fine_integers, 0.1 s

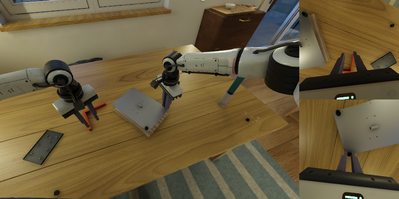R 545 -68 843, 0 0 -100, 87 50 0, 16. L 419 270 879, 0 0 -100, -77 64 0, 36. Base. Camera 147 3 1354, 65 2 -76, 4 -100 0
54518,-6801,84313,-15685,-27193,-8,1644,41944,26985,87923,-13321,28398,28,3590,0,0,0

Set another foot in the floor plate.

54513,-6702,83513,-15722,-27180,-25,1384,41941,26986,87922,-13318,28394,2,3590,-3,3,3
